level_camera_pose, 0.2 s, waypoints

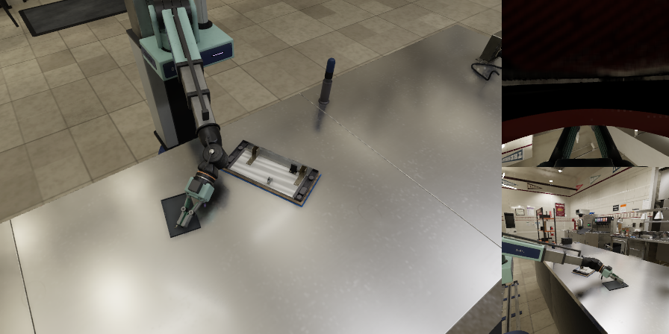R -213 865 552, -41 40 -82, 89 0 -45, 2. Base. Camera 1647, -1 74 67, 100 1 0
R447716388459540418589500455002 B500500500

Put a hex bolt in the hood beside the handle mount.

R448716388431540440566500425000
